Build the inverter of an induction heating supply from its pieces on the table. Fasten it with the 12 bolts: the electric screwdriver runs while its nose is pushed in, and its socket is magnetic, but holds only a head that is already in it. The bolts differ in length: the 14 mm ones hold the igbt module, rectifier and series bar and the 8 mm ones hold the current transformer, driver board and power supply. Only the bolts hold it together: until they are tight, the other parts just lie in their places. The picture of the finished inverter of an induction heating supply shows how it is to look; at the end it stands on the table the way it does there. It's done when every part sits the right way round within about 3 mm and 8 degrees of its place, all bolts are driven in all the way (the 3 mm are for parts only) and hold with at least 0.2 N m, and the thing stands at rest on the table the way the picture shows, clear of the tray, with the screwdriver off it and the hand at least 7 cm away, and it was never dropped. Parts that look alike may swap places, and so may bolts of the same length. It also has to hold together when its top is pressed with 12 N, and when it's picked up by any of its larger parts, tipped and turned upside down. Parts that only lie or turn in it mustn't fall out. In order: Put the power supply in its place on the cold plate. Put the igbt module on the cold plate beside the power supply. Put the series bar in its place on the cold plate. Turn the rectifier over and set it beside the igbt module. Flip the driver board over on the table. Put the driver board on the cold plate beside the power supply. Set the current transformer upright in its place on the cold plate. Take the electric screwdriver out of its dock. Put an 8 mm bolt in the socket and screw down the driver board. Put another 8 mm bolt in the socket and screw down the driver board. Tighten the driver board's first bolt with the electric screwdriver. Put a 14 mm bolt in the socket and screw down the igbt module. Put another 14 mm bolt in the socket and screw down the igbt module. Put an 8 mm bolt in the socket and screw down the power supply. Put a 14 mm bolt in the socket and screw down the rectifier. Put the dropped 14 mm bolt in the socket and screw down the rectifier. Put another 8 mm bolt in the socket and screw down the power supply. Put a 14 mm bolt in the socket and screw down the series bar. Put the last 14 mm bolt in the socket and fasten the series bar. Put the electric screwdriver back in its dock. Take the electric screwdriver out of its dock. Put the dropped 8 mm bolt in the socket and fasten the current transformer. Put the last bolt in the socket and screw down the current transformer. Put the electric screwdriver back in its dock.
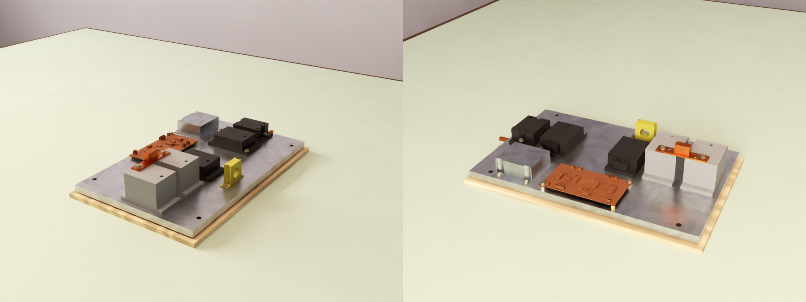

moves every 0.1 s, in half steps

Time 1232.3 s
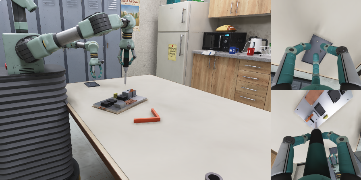C516 R486547565495599513406491533025t500477645i523512646m491510643e459493493 L421588653507599488489489401030t500523647i520488646m480489647e349522678

R534526475484500491500 L474524565524486514500
R519528484490500493500 L481524548518490510500
R509526491 L487522530513494506500
R501518496 L492516514
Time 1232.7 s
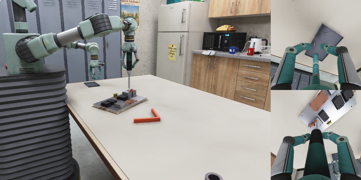C516 R491552562499600506406497534025t500478645i523512646m491510643e459494495 L418592662500600499496499400030t500523647i520488646m480489647e349521678

R498512499 L495512504
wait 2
L498498499
R497494498
hold
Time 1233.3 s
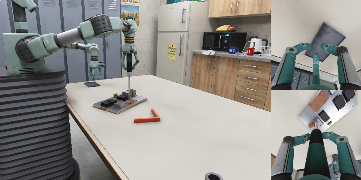C516 R491554562500600505406498534025t500478645i523512646m491510643e459495495 L418594663499600500496500400030t500523647i520488646m480489647e350521677

hold
hold
hold
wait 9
Ri464476473
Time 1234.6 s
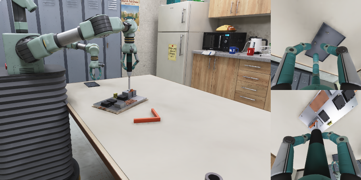C516 R491554562500600505406498534025t500478645i523512646m491510643e459495495 L418594663499600500496500400030t500523647i520488646m480489647e350521677

hold
Rm526479476
hold
hold
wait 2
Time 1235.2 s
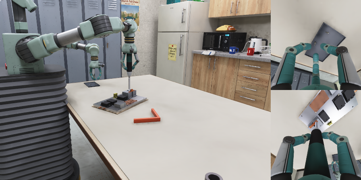C516 R491554562500600505406498534025t500477645i524512646m491510643e459495495 L418594663499600500496500400030t500523647i520488646m480489647e350521677

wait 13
Rt500530482
hold
hold
hold
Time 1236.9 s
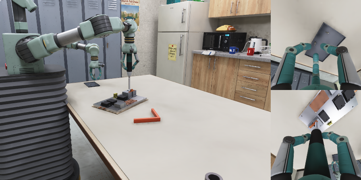C516 R491554562500600505406498534025t500478645i524512646m491510643e459495495 L418594663499600500496500400030t500523647i520488646m480489647e350521677

hold
hold
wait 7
R498496499
R498498499
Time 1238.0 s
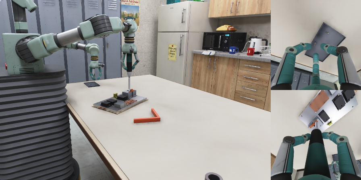C516 R491554562500600505406498534025t500478645i524512646m491510643e459495495 L418594663499600500496500400030t500523647i520488646m480489647e350521677

R497502498
R497502498 L500496497
R497502498
hold
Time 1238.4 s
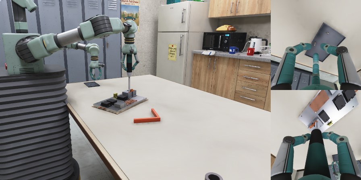C516 R491555562500600505406498534025t500478645i524512646m491510643e459495495 L418594663499600500496500400030t500523647i520488646m480489647e350521677

R497500498
R498500499 L497496498
hold
R498498499
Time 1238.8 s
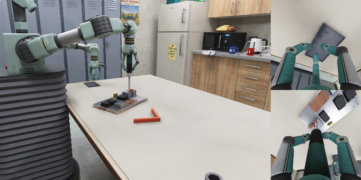C516 R491556562500600506406498534025t500478645i524512646m491510643e460496495 L418594663499600500496500400030t500523647i520488646m480489647e350521677

hold
hold
hold
hold
hold
hold
hold
hold
hold
hold
hold
hold
hold
hold
hold
hold
hold
hold
hold
hold
hold
Ri464476473
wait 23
Lt500497500i498501500m503502500
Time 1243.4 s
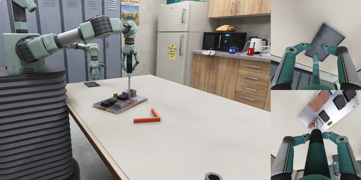C516 R491556562500600506406498534025t500478645i524512646m491510643e460496495 L418594663499600500496500400030t500523647i520488646m480489647e350521677

L498500499t500489500i491506500m505503500
R496494499 L498502499
R496496499 L498508499t500494500i496503500m505503500
L498512499t500497500i497502500m505503500
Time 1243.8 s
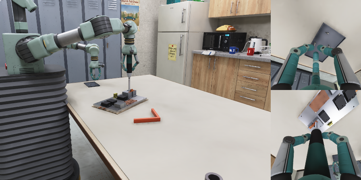C516 R491556562500600505406498534025t500478645i524512646m491510643e460496495 L418595663499600500496500400014t500513647i512493647m485491647e350522677

R497498498 L498514499t500496498i495503497m506503497
R497500498 L497516500t500490495i487507493m512507493
R497500498 L497518500t500501500i499500500m501501500
R497500498 L498520499
